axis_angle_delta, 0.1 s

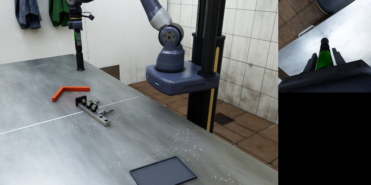R 468 -328 920, -1 0 -100, 5 100 0, 50. Base. Camera 699 1122 1218, -35 -85 -39, -92 38 0

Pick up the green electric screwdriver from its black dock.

position: 0.0 0.0 -0.6
base: 0.0 0.0 0.0
